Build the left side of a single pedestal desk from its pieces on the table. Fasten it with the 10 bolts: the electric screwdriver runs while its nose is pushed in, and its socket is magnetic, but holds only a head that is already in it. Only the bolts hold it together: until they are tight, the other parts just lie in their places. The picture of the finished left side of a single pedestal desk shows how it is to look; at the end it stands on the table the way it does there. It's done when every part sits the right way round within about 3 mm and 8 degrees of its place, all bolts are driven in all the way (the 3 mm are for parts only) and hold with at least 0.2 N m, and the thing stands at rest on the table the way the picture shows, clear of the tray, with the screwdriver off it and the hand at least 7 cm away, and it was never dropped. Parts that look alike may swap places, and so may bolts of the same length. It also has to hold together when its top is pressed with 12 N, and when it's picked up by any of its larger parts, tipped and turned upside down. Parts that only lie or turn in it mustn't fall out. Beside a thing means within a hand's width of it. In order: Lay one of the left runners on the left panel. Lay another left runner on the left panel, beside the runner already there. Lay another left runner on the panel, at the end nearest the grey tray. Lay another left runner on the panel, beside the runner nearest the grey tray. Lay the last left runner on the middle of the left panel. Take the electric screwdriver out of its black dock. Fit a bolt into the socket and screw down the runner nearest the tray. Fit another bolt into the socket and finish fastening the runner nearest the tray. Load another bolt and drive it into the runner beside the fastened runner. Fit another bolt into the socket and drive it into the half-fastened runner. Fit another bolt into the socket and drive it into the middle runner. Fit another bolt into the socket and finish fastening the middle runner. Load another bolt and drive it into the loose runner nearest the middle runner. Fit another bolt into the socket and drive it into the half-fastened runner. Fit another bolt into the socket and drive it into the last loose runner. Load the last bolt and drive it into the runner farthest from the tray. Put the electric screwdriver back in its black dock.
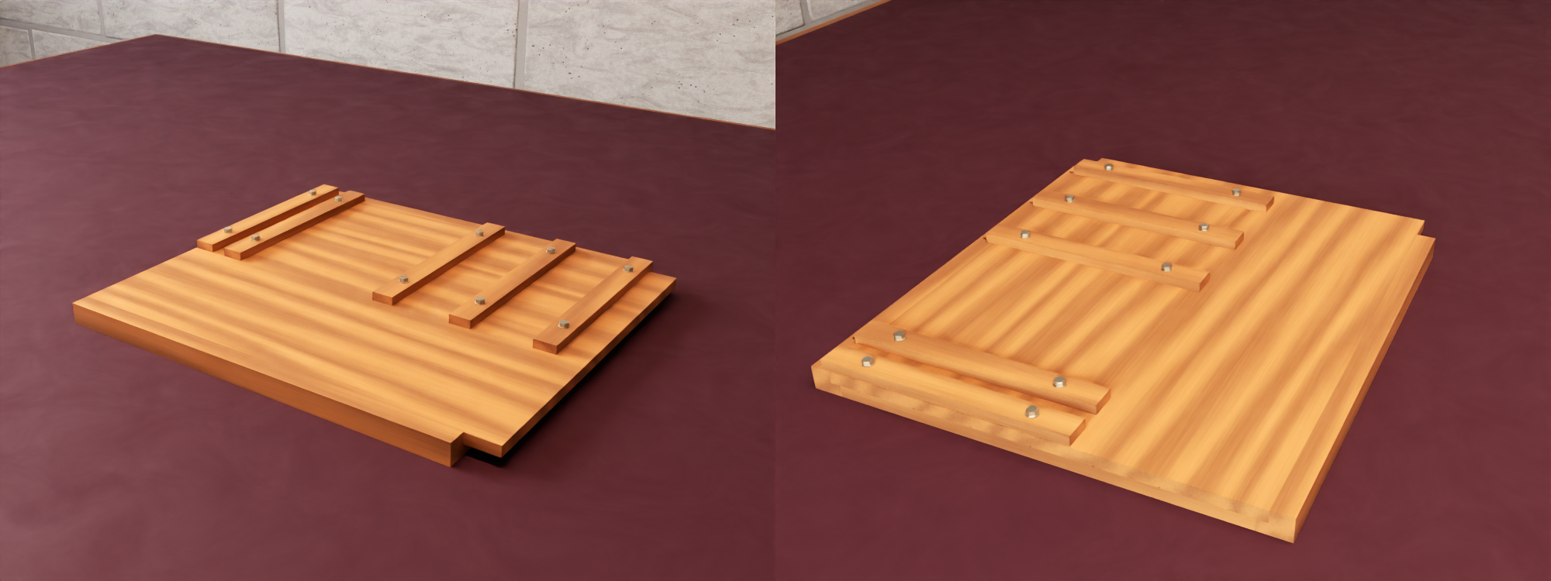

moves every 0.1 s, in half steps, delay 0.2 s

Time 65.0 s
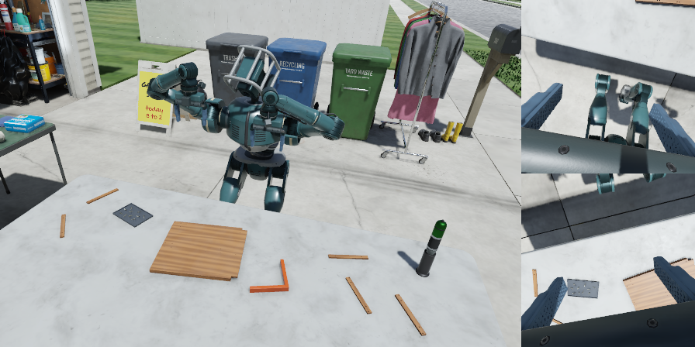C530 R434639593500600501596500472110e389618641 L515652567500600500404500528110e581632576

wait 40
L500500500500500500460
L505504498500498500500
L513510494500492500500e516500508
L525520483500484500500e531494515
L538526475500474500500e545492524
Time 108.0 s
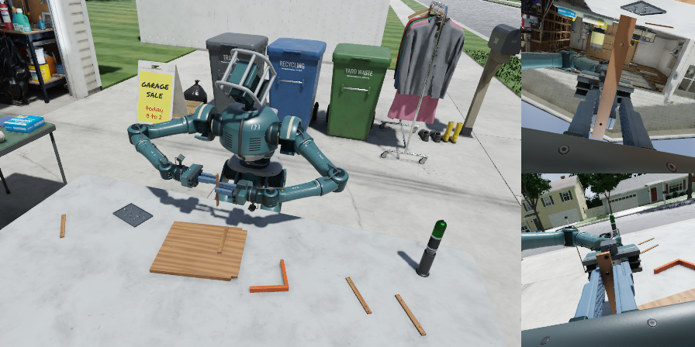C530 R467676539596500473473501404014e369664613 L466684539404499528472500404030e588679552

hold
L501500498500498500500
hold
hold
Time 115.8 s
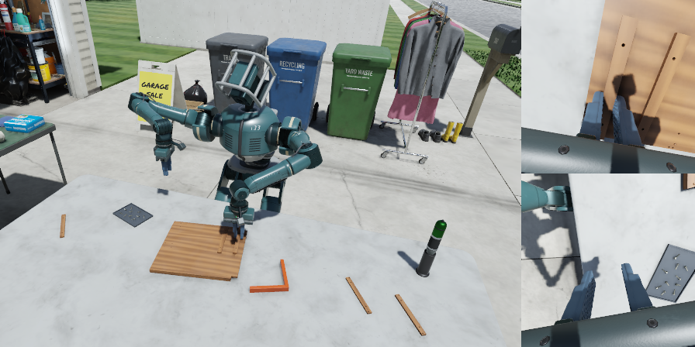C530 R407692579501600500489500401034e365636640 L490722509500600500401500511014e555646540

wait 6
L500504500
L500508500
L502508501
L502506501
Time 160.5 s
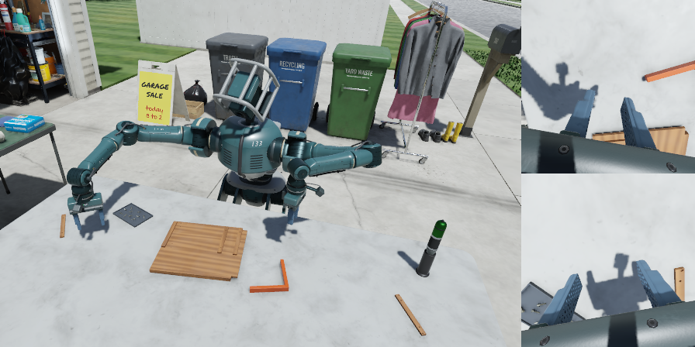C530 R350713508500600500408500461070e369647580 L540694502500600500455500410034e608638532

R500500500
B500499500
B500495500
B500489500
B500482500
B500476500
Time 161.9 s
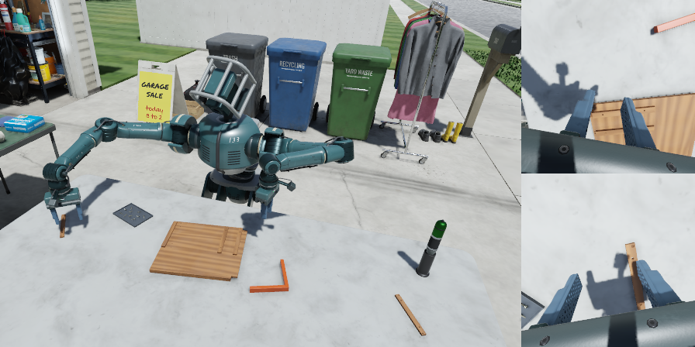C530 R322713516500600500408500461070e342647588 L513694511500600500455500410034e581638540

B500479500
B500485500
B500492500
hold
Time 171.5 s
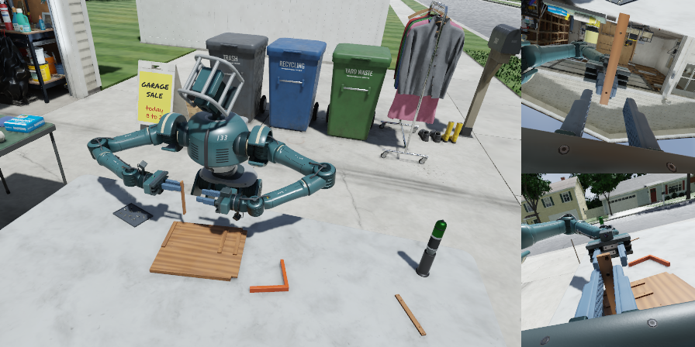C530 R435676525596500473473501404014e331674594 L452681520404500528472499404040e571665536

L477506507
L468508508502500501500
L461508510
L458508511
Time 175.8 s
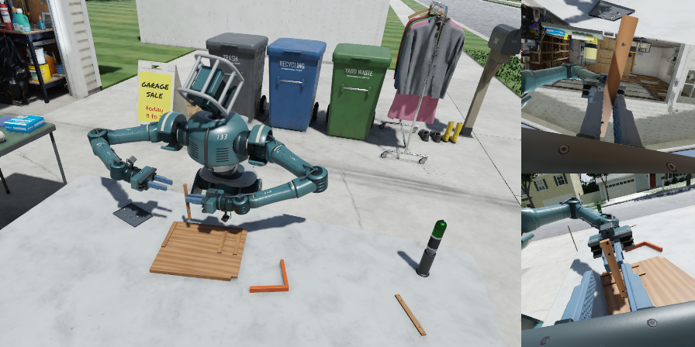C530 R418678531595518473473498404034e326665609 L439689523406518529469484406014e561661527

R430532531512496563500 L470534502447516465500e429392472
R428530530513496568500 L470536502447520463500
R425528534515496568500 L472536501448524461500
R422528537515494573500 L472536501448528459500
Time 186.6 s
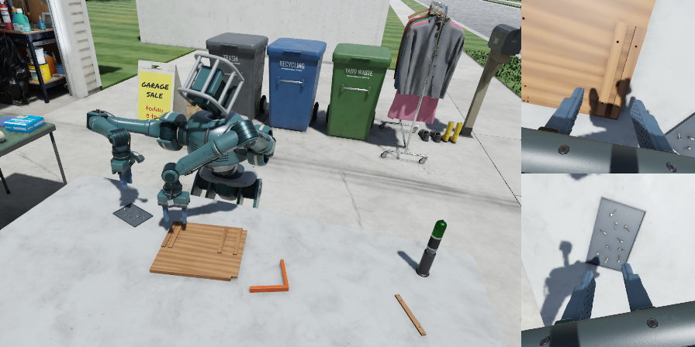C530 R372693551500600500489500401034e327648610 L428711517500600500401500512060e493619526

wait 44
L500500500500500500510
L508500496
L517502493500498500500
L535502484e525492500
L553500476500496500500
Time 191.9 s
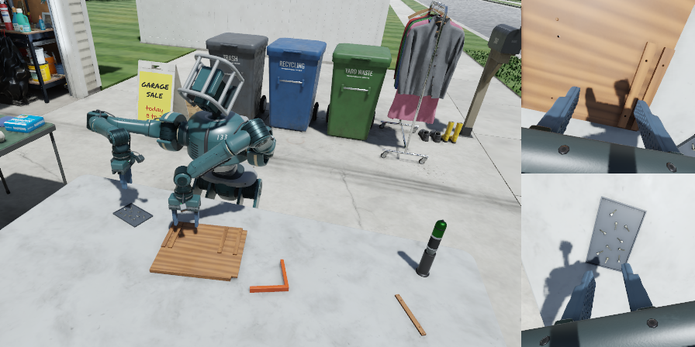C530 R372693551500600500489500401034e327648610 L444711509500600500400500508070e508619523

L598506455501494498500e611550485
L598504455500494500500
L595502457500494500500e595542507
R500500500 L593500456498494499500
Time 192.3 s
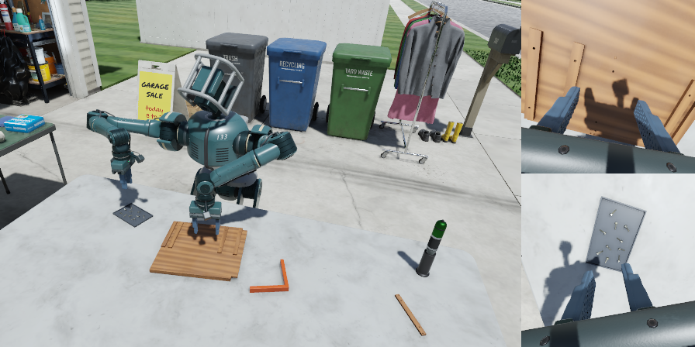C530 R372693551500600500489500401034e327648610 L465712500500600500400500503070e531628520

L595502457499492497500e580536519
L595502457501492498500e575540521
L595502458501494498500
L590500459500494500500
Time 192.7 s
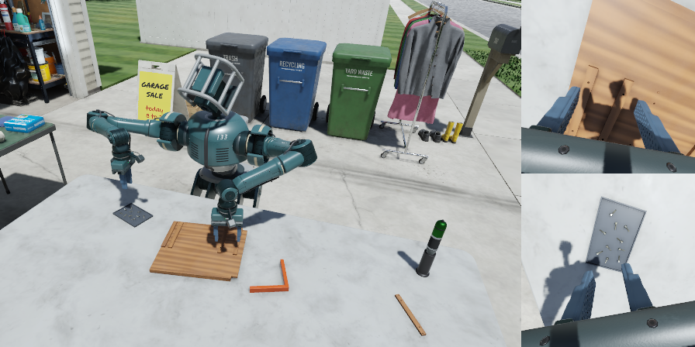C530 R372693551500600500489500401034e327648610 L486712491500600500400500498070e549637524

L591500457500494500500
L596502455500494500500e548530527
L598504453499494497500
L599504451499494497500
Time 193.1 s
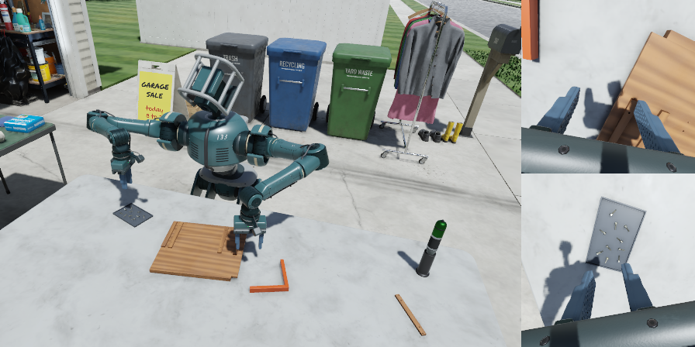C530 R372693551500600500489500401034e327648610 L506712481500600500400500494070e561642530

L598502453500494500500
L600502454500492500500
L598502455501492498500
L594500454499494497500
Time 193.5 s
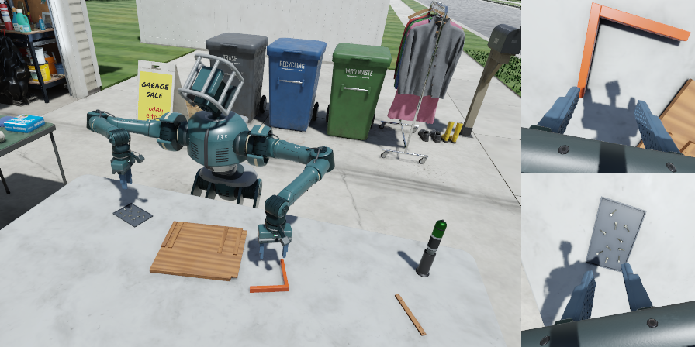C530 R372693551500600500489500401034e327648610 L527713471500600500401500489070e567647534

L593498456498494499500e502502501
L594498460498494499500
L582498465500494500500
L565500470501496498500
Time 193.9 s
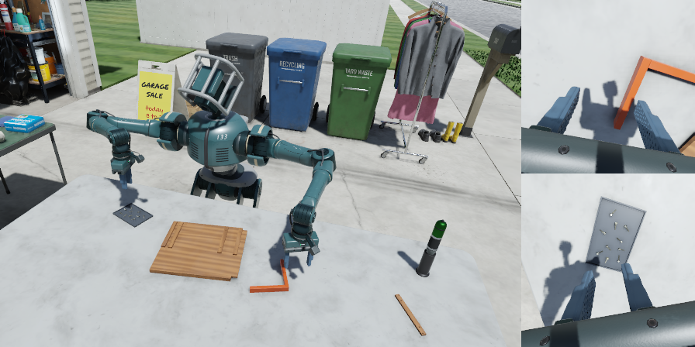C530 R372693551500600500489500401034e327648610 L548713462500600500401500484070e568648534

L546500478
L530500487498498499500
L515498493
hold
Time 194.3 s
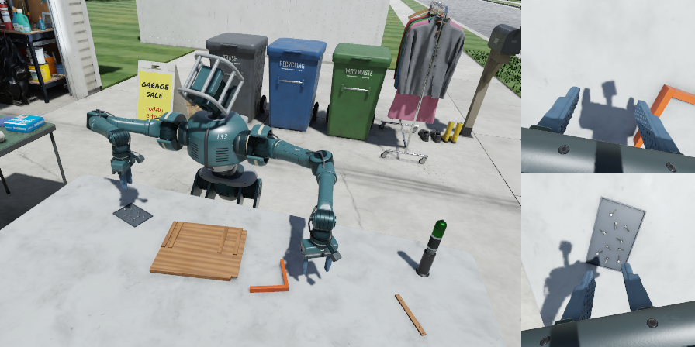C530 R372693551500600500489500401034e327648610 L559713458500600501402500482070e566650532

hold
hold
hold
hold
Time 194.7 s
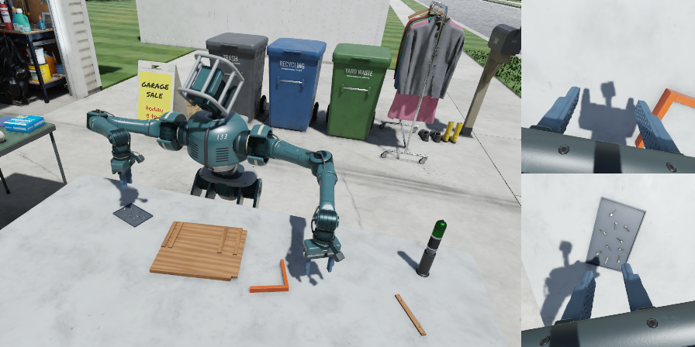C530 R372693551500600500489500401034e327648610 L559712457500600500402500481070e566650532

B500503500
B500507500
B500511500
B500515500
B500519500
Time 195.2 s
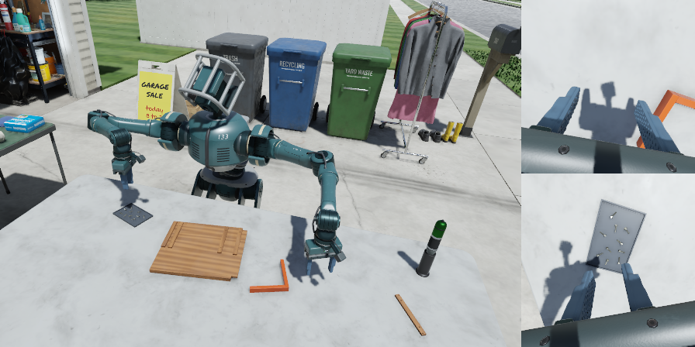C530 R375693550500600500489500401034e329648609 L562712457500600500402500481070e568649531

B500523500
B500527500
B500530500
B500532500
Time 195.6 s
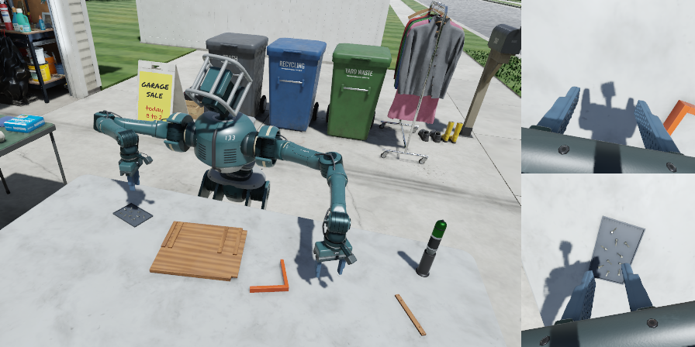C530 R384693548500600500489500401034e338648606 L571712454500600500402500481070e577649529

B500534500
B500536500
B500538500
B501539500
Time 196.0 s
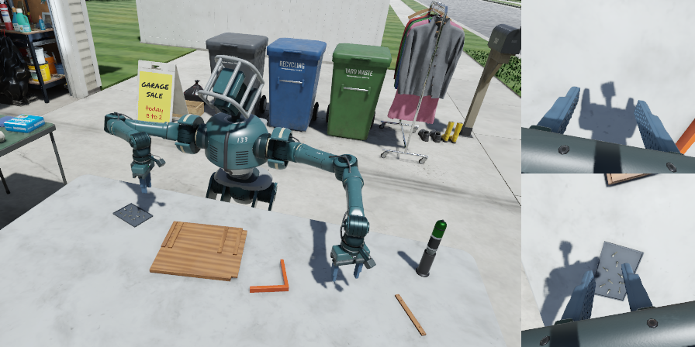C530 R398693544500600500489500401034e352648602 L584712450500600500402500481070e591649525

B501539500
B500538500
B500537500
B500536499
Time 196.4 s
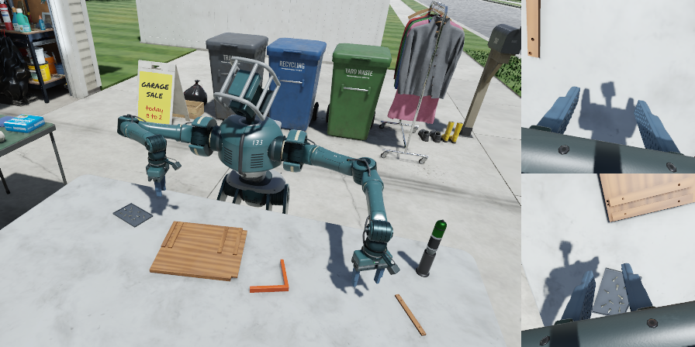C530 R414693539500600500489500401034e368648598 L601713445500600500402500481070e607649520

B500534499
B500532500
B500530500
B500527500
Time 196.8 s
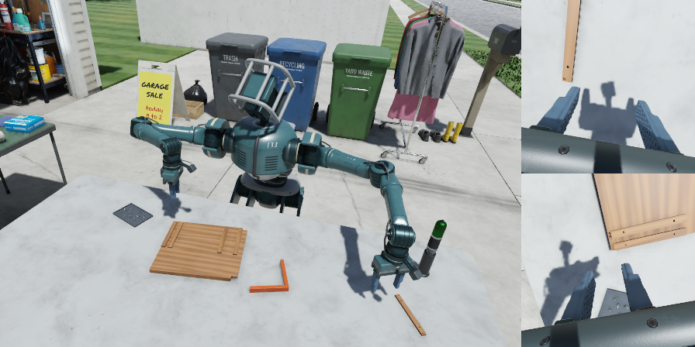C530 R428693535500600500489500401034e383648594 L615712441500600500402500482070e621649516

B500524500
B500520500
B500516500
B500511500
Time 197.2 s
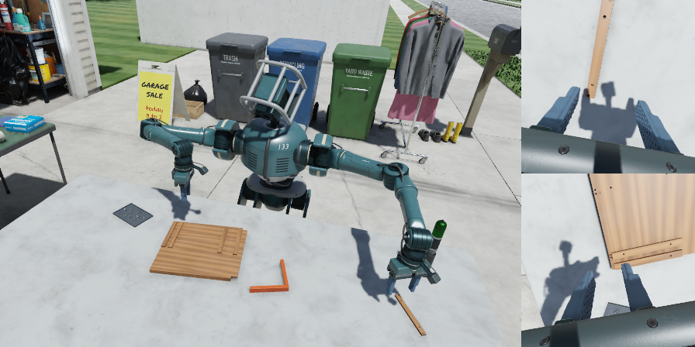C530 R438693532500600500489500401034e393648591 L625713438500600500402500482070e631649513

B500507500
hold
hold
hold
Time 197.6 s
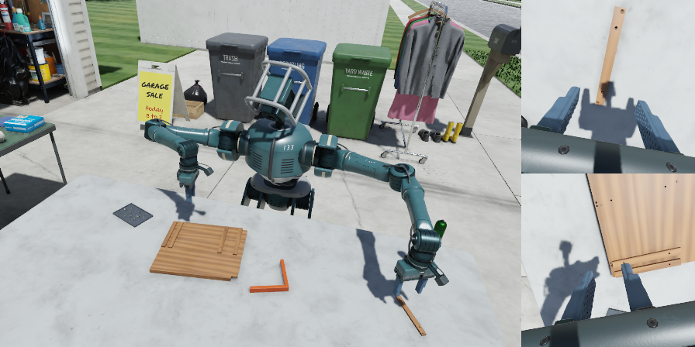C530 R441693531500600500489500401034e396648590 L628713437500600500402500482070e635649512

hold
hold
hold
hold
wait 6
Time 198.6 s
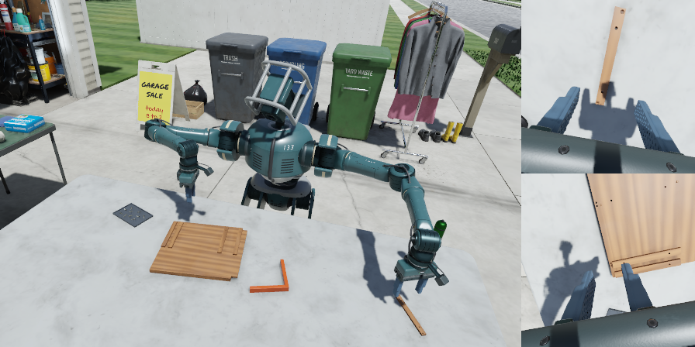C530 R441693531500600500489500401034e396648590 L628712437500600500402500482070e634649512

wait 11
L499502502500500500462
L501510504
L504520508
L506534513500498500500
L506544515
L504546514500498500500
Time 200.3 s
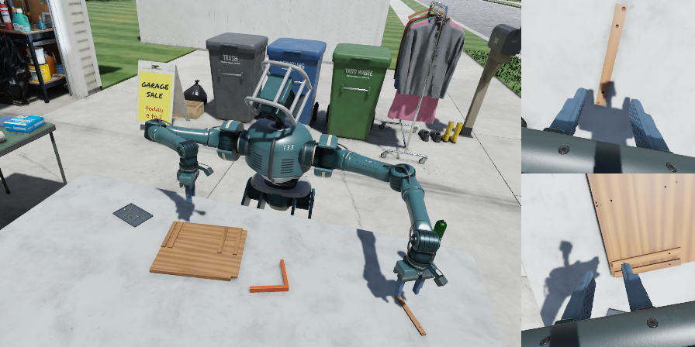C530 R441693531500600500489500401034e396648590 L628715438500600500402500482045e636651513

L501542511500498500500
L500534506
L499526502
L498516499
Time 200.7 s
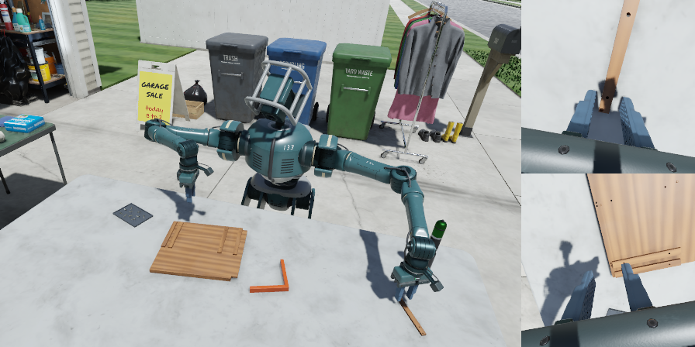C530 R441693531500600500489500401034e396648590 L629725441501600500402501480032e637654514

L498508499
hold
hold
L500500500500500500468
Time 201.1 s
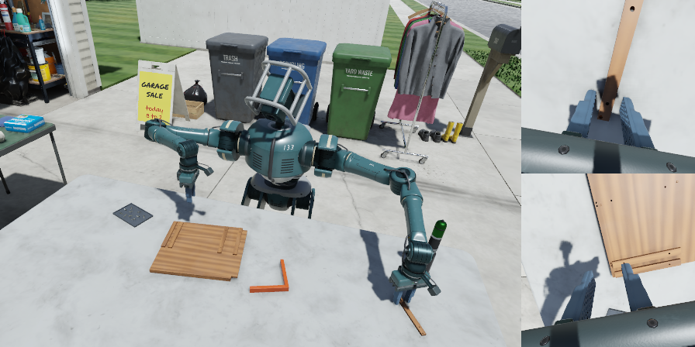C530 R441693531500600500489500401034e396648590 L629728441501600500402501480032e637655514

hold
hold
hold
hold
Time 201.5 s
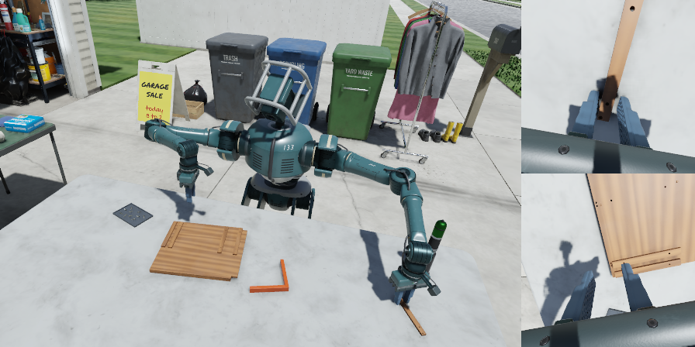C530 R441693531500600500489500401034e396648590 L629728441501600500402501480016e637655514

hold
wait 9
R500500500500500500506 L500498500
R508500496498500493500 L500492500
R517498493496502486500 L500486500
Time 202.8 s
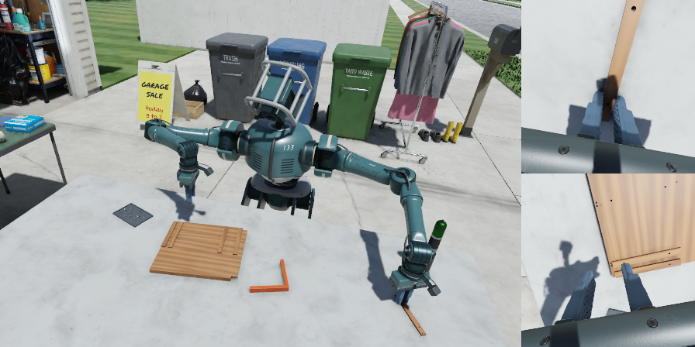C530 R441693531500600500489500401039e396648590 L629728441501600500402501480014e637655514

R530494487493504472500 L497474501
R544492481488504460500 L493464502501498503500
R557490475486506449500 L482458509502496507500
R567488470487506440500 L468458519505492510500
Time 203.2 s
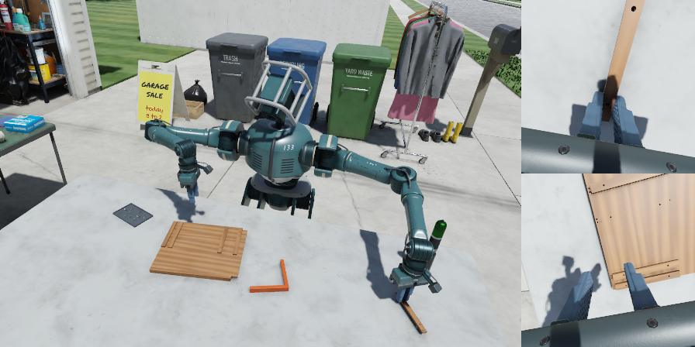C530 R447692528519598494486497401040e395650592 L628723441500600500402500479014e638653515

R575484466485506433500 L446460528507486517500
R580480464484506429500 L426462536509482524500e513488517
R581476462483506426500 L413468544513480530500
R579472461484506425500e499522502 L403470549516478533500
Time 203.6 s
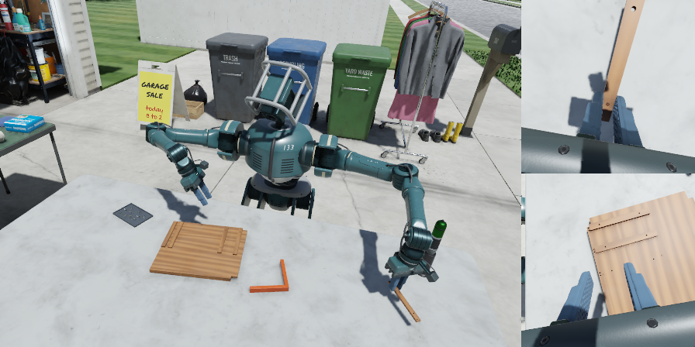C530 R463689522560578483480495402040e394655596 L617714447488599504405489470014e640651518

R574472464485504425500 L400472550518476534500
R569474466487504428500 L398470550518476534500
R558478471489504435500 L398470552521478532500
R551480475490502444500 L398468552521478532500
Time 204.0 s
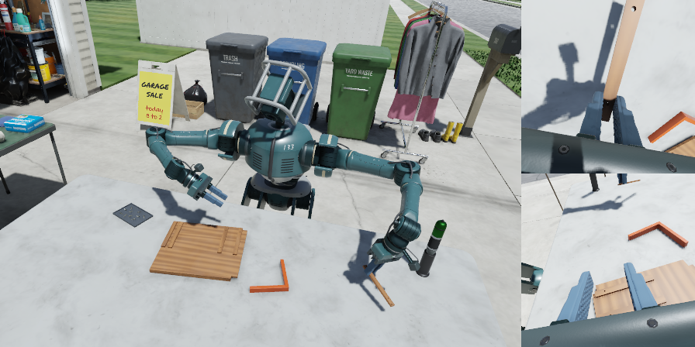C530 R479683514591534475474497403040e394661594 L596708457464593511416473453014e643651521

R536484483493502459500 L402468551521480531500
R523490489496502473500 L407468549522482529500
R512494496497500484500 L407466549526482530500e504500506
R507498498 L404466552527480532500
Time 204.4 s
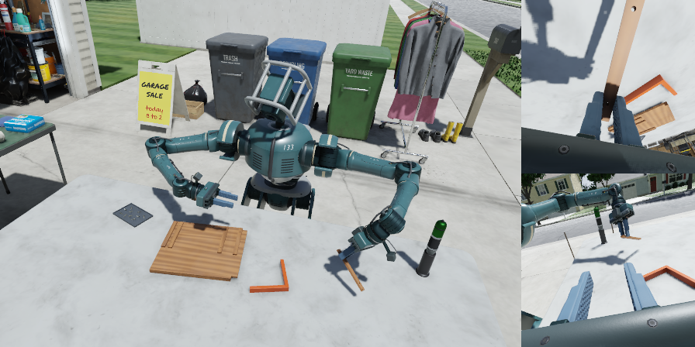C530 R487680510596503472472500404040e396669589 L575701468443580517431465436014e645653523

L402464551528482531500
L402466551528484531500
L400466550529484531500
L403466549530486529500e491500489
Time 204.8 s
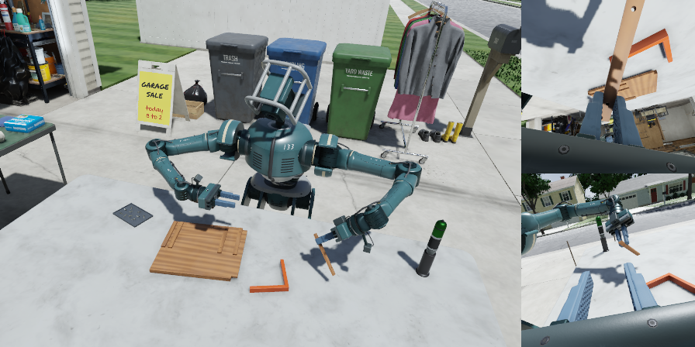C530 R488680510596500473473500404040e396670588 L555694479425562523448466421014e645654523

L405464548530488529500
L405464548530488529500
L403464549532490530500
L402466551535492529500e470512464
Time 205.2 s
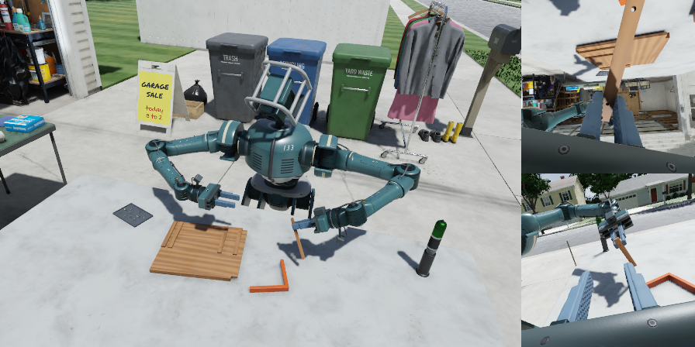C530 R488680510596500473473500404040e396671588 L534686490412539526463475411014e642654520

Re500494500 L408468547533494528500
L419470540530494525500
L429472535524496521500
L439480530521496518500
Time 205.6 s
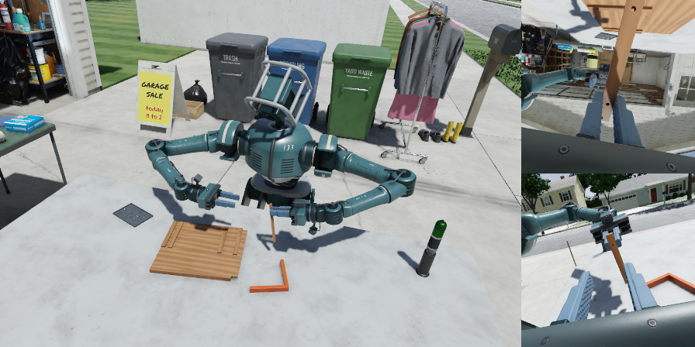C530 R488679510596500473473500404040e396670588 L515679500405514528470491405014e635657512

R500500500 L457484521516498514500
L473490512509498510500
L488494504
L497498503502500501500
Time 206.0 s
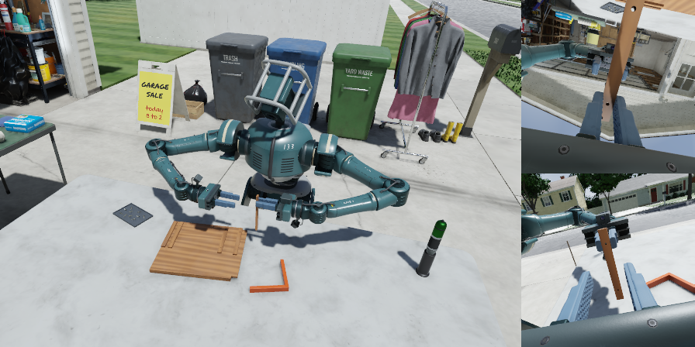C530 R488680510596500473473500404040e396670588 L505675505404501527473499404014e630664507

L500500500
hold
hold
hold
hold
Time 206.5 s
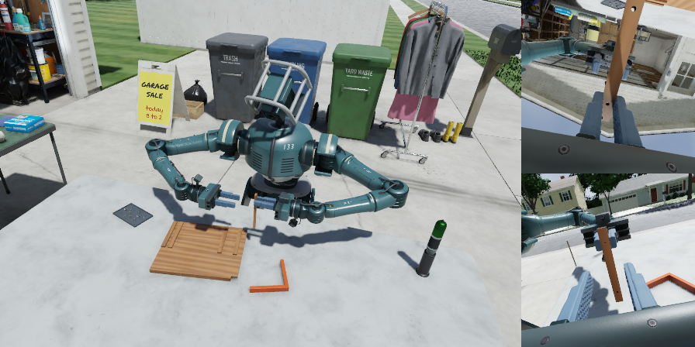C530 R488680510596500473473500404040e396670588 L504675505404500527473500404014e629664507

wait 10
R503500499500500500490
R507502498
R514504496
R526506492
R537508490
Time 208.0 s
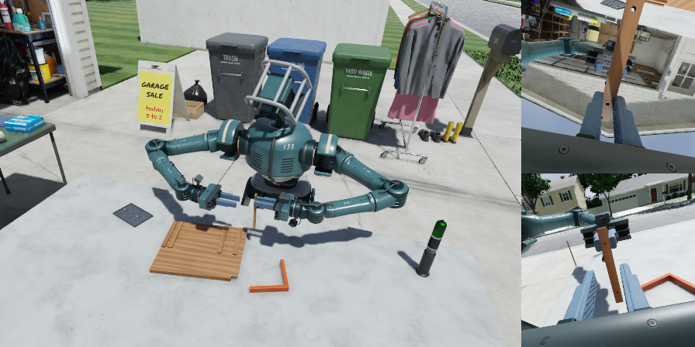C530 R489680509596500473473500404030e396670587 L504675505404500527473500404014e629664507

R542512489
R542512489
R538510488501500498500
R533506490
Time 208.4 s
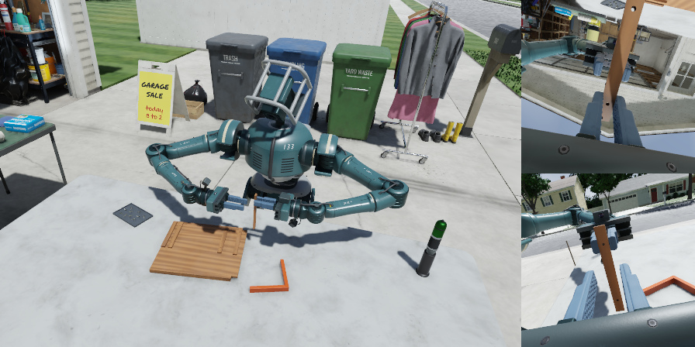C530 R498682507596500473473500404030e398673580 L504675505404500527473500404014e629664507

R528502493
R520500496
R511500498
R505500498
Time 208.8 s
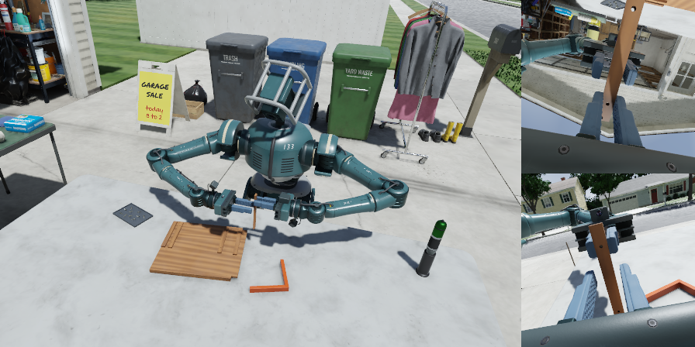C530 R504683505596499473473501404030e400676575 L504675505404500527473500404014e629664507

hold
hold
R500500500500500500470
hold
hold
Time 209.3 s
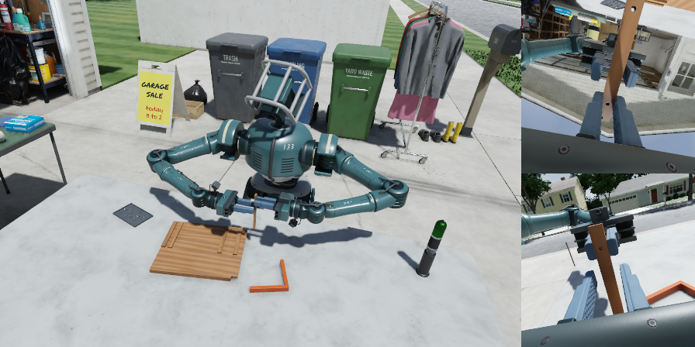C530 R505683505596499473473501404030e400676574 L504675505404500527473500404014e629664507

hold
hold
hold
hold
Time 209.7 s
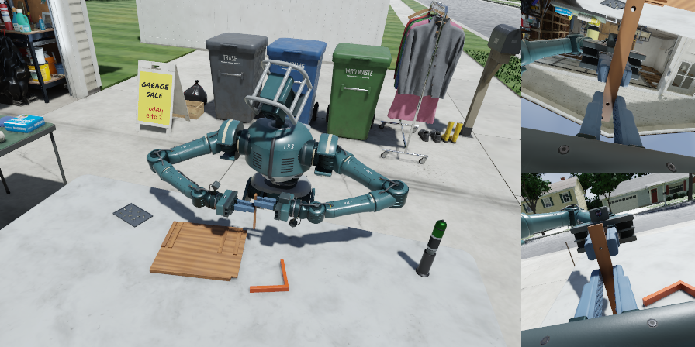C530 R505683505596499473473501404014e400676574 L504675505404500528472500404014e629664507

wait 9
L500500500500500500520
hold
hold
hold
L503500499
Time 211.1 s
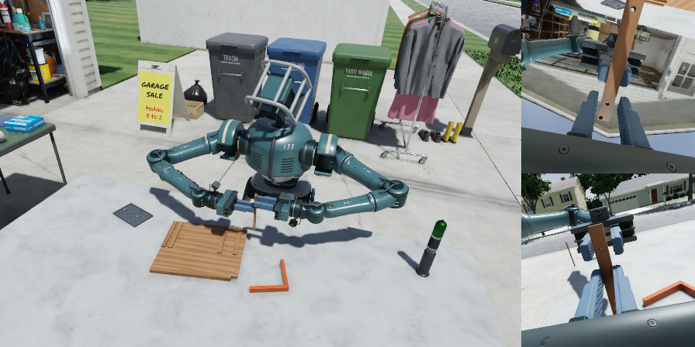C530 R505683505596499473473501404014e400676574 L504675505404500528472500404034e629664507

R496500501 L507500498
R490500503 L516500497
R482502504501500503500 L530500493
R472504507507500504500 L542502489497500497500
